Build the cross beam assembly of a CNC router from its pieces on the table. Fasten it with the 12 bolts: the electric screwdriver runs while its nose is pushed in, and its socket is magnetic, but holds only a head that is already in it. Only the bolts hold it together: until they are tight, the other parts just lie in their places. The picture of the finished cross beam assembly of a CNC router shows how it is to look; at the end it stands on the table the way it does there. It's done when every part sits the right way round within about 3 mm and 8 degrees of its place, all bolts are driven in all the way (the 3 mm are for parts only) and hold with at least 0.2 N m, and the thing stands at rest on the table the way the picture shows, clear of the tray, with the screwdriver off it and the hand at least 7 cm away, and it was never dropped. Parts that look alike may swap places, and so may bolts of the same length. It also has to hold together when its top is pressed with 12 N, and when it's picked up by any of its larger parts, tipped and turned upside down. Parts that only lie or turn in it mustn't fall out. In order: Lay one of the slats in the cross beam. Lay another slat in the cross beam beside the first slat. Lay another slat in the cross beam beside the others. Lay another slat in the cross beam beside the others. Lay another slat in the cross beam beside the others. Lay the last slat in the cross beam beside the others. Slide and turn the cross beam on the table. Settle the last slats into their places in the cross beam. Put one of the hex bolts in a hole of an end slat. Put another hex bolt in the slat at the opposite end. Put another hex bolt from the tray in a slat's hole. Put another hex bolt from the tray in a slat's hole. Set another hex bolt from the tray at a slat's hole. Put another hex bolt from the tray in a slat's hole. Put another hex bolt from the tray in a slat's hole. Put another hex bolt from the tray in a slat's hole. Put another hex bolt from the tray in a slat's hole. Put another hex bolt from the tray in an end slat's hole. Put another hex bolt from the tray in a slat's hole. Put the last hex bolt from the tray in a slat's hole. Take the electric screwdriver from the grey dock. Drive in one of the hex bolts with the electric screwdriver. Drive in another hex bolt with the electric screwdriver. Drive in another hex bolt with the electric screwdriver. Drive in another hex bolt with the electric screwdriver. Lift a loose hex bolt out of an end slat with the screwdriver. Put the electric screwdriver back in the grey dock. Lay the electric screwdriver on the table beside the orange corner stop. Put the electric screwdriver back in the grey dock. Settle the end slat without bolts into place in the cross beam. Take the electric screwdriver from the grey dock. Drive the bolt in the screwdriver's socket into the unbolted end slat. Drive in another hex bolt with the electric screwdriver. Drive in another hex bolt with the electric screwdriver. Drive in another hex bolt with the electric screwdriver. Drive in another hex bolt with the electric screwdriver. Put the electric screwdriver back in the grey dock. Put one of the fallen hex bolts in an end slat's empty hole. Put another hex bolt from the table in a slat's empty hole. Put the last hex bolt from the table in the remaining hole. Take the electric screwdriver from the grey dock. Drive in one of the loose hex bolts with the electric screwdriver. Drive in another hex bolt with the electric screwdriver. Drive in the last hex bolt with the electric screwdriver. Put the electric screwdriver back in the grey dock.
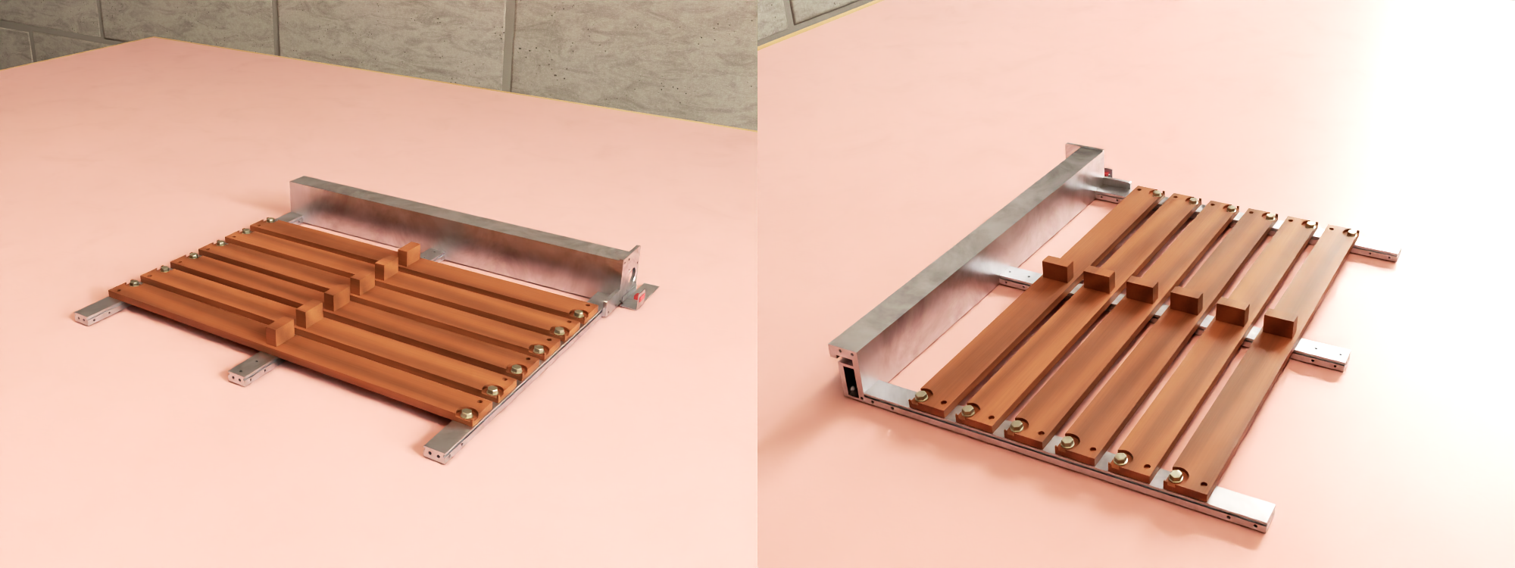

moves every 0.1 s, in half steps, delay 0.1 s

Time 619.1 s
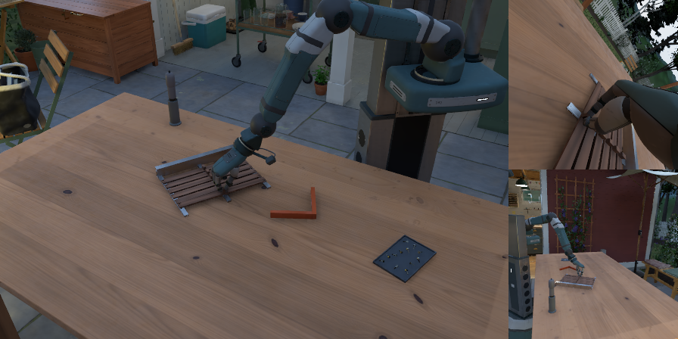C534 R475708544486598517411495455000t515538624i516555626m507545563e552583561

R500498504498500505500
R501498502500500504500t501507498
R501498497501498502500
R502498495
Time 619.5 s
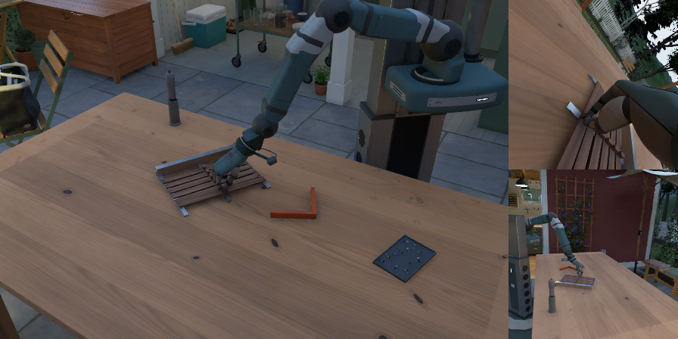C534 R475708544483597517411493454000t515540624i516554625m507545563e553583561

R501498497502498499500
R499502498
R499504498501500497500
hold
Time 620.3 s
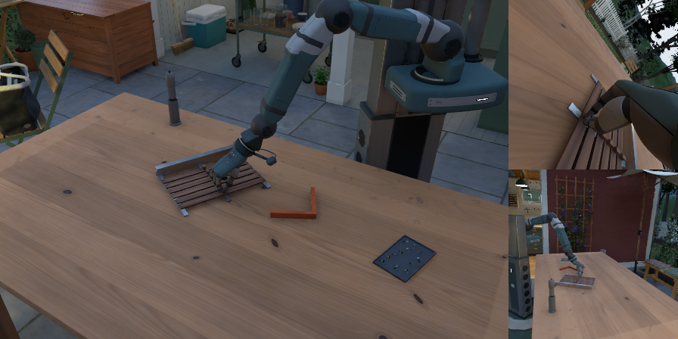C534 R475709544485597518412495453000t515540624i516554625m507545563e553583561

Rt501506498
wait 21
Ri501494498
Rt500502499i500497499
Rt500499500i500501500
Rt500497500i500503500
Rt500495500i499504500
Rt500487500i499513499m500499504
Rt500485501i499514500m500498507
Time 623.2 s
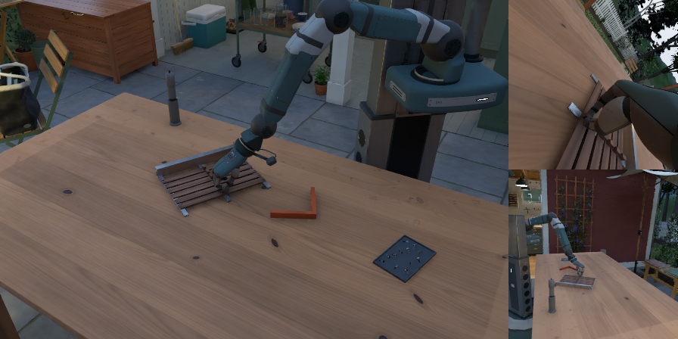C534 R475709544485597518412495453000t515537623i516558625m507545563e553583561

Rt500485501i499508500m500499504
R501502502t501488501m499500506
R501502502i500499500m499500505
R500500500m500500502
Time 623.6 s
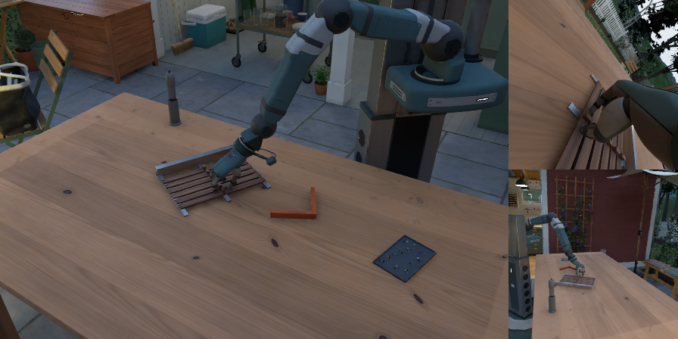C534 R475709544485597518412495453018t515523624i515568625m506543571e553583561

R500496500m500500502
R500488500t501498501i500499500m500500502
R506478503t500504500
R515472510t500507500m500501502
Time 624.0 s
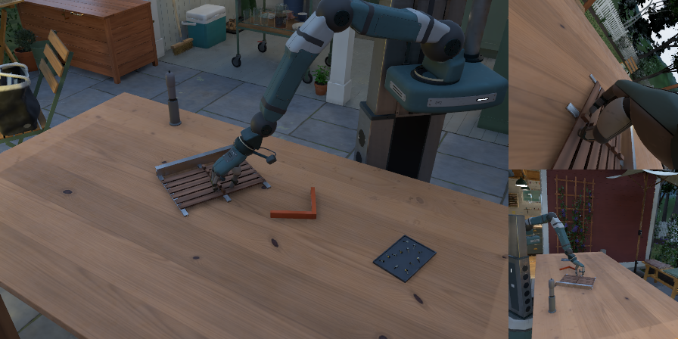C534 R475707544485597518412495453021t515519625i515568625m506543573e553582561

R523476517500502500500m500501501
R528482522500504500500
R525490521
R517492516500502500500
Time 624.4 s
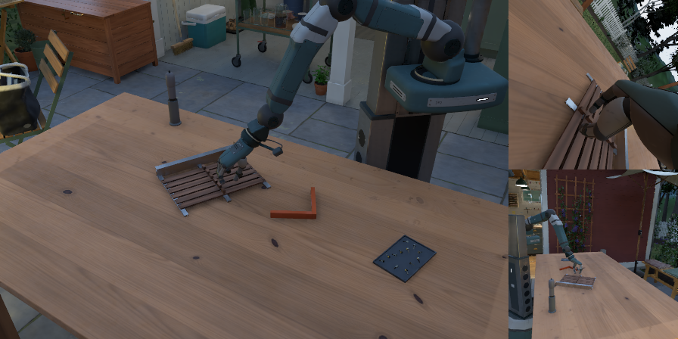C534 R480702547485597518411495455015t516525624i515568625m506543574e555576562

R509494509
hold
hold
hold
hold
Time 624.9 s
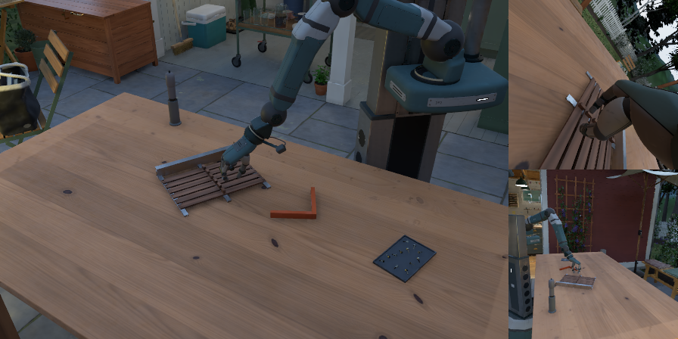C534 R482701549485597518411495455015t516526624i515568625m506543574e556573563

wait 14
R503490501499502498500
R503470501494508494500
R503454489487516489500
R510450467483520484500
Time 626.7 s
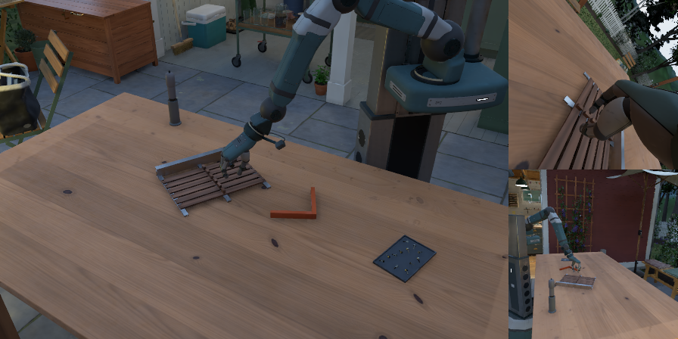C534 R483697549489598516409496459015t516526624i515568625m506543574e557571564

R517460448482520480500
R520478437480522476500
R524494435480524476500
R528500437483524477500
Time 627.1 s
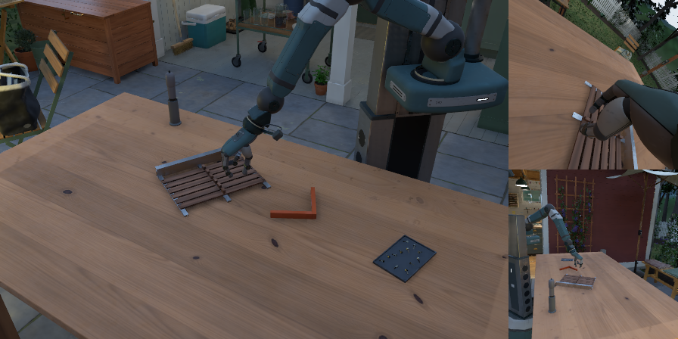C534 R488691535508600500403508477015t516526624i515568625m506544574e561565559

R527500440485526476500
R526500443486528478500
R524500448489528479500
R526500452490528478500
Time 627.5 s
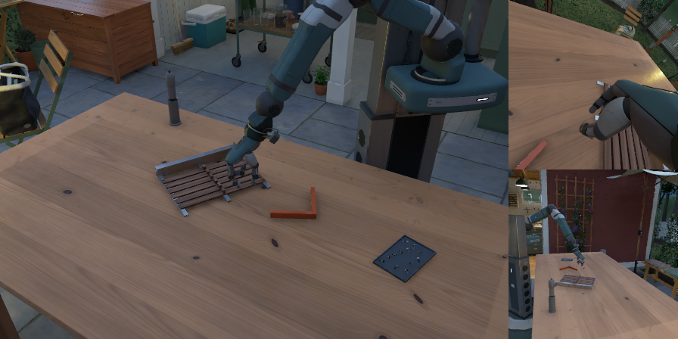C534 R493691524522597488403521493015t516526624i515568625m506544574e562565554

R527500454490530478500
R528502455493530479500
R529502457495530478500
R530500459496530480500
